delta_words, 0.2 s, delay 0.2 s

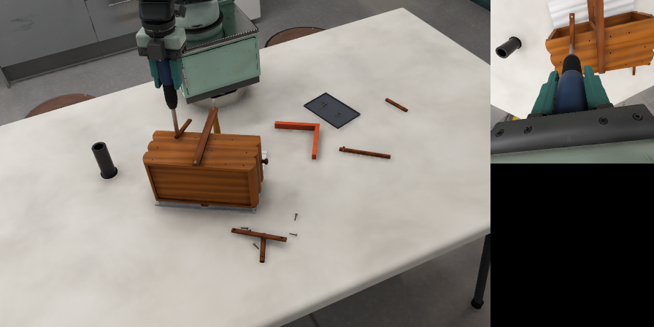R -222 603 883, -5 100 -7, 98 3 -18, 34. Camera 920, -5 70 71, 100 8 0

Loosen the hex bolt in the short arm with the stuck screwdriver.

R right 1 down 9 away 3 tipnear 1 tipright 2 close 34
